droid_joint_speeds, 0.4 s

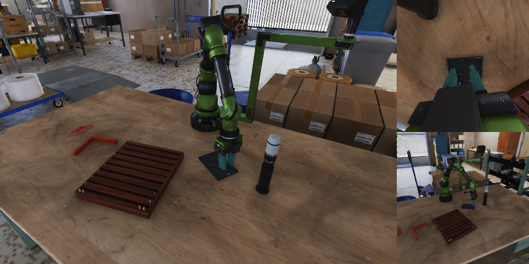R joints -27 25 15 117 -21 45 -30, 285 242 45, 1 2 -100, 92 -40 0, 32. Camera 871 459 586, -72 -42 -54, -51 86 1

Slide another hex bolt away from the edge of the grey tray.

[-0.06, 0.06, 0.04, -0.11, -0.01, 0.00, 0.01, 0.66]
